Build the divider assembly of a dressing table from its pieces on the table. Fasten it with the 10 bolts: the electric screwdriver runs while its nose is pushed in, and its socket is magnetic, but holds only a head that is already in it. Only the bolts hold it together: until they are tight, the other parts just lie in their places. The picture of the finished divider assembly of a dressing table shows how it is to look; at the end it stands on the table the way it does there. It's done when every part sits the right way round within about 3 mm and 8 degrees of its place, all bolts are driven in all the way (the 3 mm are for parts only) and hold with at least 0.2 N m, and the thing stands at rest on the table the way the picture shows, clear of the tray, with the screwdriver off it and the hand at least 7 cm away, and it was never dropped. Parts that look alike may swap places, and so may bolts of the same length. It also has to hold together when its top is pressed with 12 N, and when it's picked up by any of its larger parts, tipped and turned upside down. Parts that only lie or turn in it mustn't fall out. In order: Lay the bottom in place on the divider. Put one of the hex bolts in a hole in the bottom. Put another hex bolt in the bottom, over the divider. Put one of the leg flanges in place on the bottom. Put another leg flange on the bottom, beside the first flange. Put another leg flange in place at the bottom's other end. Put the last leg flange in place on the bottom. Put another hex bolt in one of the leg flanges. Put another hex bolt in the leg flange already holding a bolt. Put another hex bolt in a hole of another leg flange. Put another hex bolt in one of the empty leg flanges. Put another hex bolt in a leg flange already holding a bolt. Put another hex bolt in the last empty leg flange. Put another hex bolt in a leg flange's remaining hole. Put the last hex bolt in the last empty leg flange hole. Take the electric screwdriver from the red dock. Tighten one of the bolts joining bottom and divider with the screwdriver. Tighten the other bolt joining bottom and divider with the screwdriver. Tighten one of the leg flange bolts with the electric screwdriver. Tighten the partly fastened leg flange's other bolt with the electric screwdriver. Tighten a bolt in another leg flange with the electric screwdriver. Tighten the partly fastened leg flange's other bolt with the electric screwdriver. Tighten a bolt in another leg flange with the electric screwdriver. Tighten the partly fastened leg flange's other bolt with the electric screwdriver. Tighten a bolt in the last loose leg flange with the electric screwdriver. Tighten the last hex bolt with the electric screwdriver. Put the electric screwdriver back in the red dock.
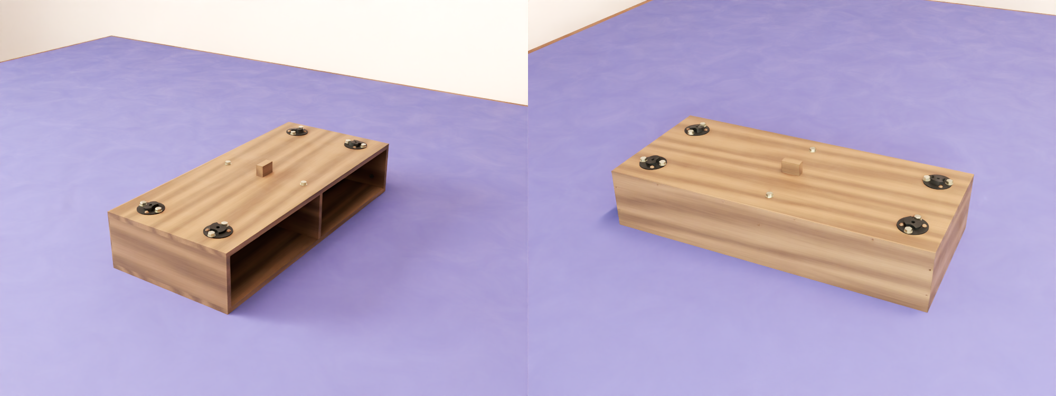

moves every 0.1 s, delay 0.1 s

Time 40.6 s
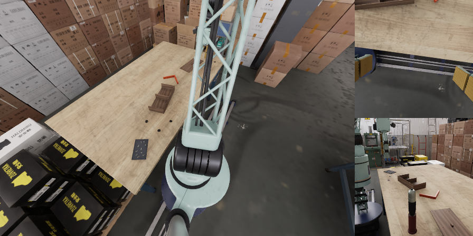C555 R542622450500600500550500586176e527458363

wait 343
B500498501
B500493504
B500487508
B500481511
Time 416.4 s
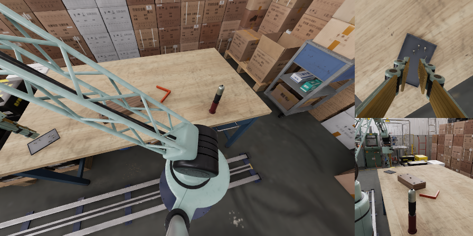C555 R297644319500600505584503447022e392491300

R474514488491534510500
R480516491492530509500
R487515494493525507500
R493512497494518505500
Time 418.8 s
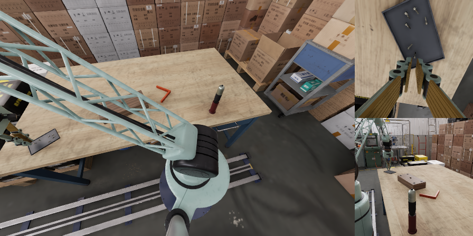C555 R283655314482598495530501405011e388497302

R501506500
R500505500
R500504500
R500502500
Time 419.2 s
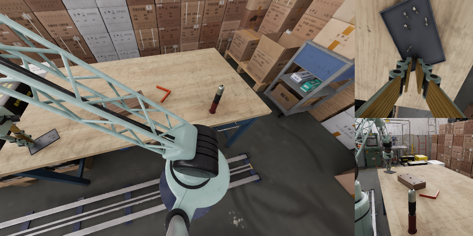C555 R284659314482598495530501405011e387498303

hold
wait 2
R500501500500499500500
hold
hold
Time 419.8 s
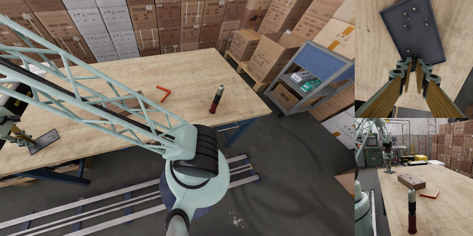C555 R284659314482598495530501405011e387498303

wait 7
R500501500500500500489
hold
hold
hold
hold
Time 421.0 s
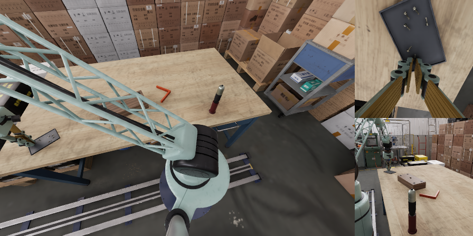C555 R284659313482598495531501405006e387498303

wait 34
R500498500
R501491500499499500500
R505482503498496499500
R515474512495490497500
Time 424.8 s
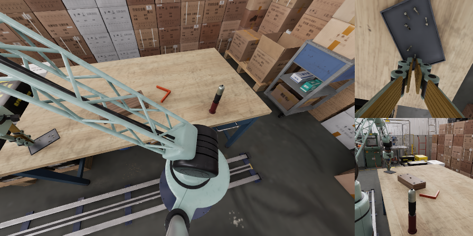C555 R284657314482598494532500405006e387497303

R525474520492486495500
R533478527489485494500
R538483530487486495500
R540487532486487496500
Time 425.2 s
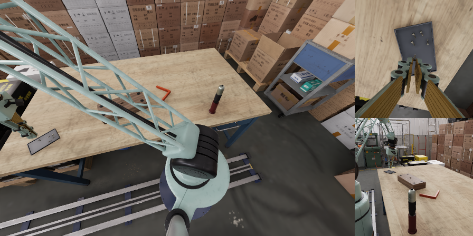C555 R295647322489598482549490413006e394492311

R540490532485488497500
R541494532484488497500
R542495533483489499500
R542495532482490501500
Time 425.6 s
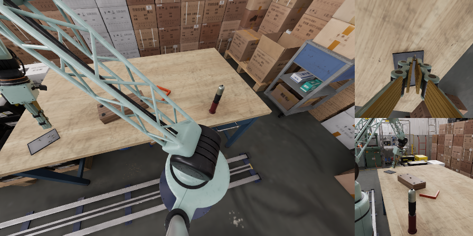C555 R312643336496592462562473427006e400491328

R542495531482491503500
R541496532481492505500
R541496533481494507500
R541497534480495509500
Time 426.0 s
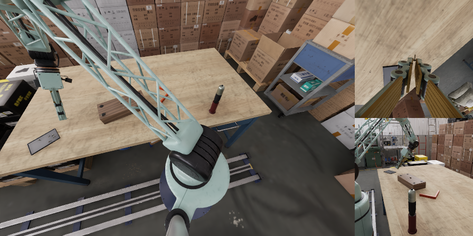C555 R330640349495580440573462443006e407495348

R542499533480496511500
R542499534479497513500
R541499533479498516500
R540500532479500518500
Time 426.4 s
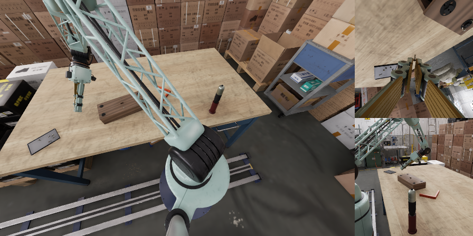C555 R347639363485560421582462457006e417503370

R541502531479502521500
R541503531479504524500
R538503529480505526500
R530504524483506524500
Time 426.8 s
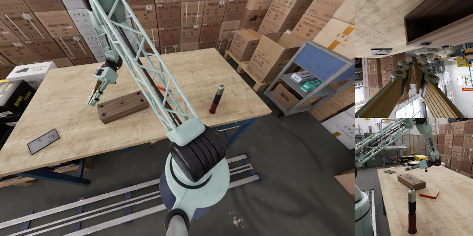C555 R364640376468529410590479461006e429517393

R520505517486505520500
R511507510490503515500
R504508504494502510500
R501507501497501505500
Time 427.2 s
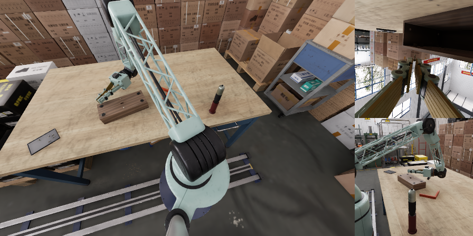C555 R372641382458505410590495457006e437535409

R500506500
hold
hold
hold
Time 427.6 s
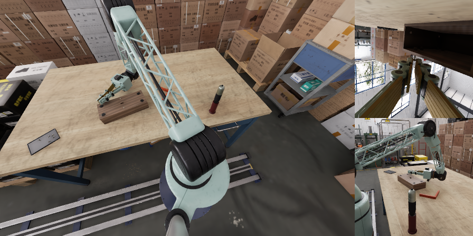C555 R372644382457501410590498457006e437540411

hold
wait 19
R499500500
R498501500
hold
